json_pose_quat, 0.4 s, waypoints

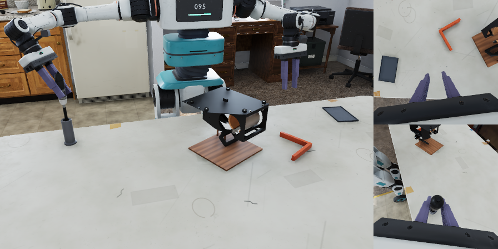R 366 -565 213, 27 48 -84, 88 -48 0, 30. L 383 331 168, 17 4 -98, 18 -98 0, 40. Base. Camera 1528 -378 659, -86 20 -47, 23 97 0
{"right": {"position": [0.366, -0.565, 0.213], "rotation": [0.144, -0.825, -0.487, -0.247], "gripper": 0.030}, "left": {"position": [0.383, 0.331, 0.168], "rotation": [0.010, -0.992, -0.089, -0.087], "gripper": 0.040}, "base": [0.000, 0.000, 0.000]}

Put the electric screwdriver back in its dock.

{"right": {"position": [0.365, -0.564, 0.168], "rotation": [0.141, -0.828, -0.484, -0.246], "gripper": 0.001}}
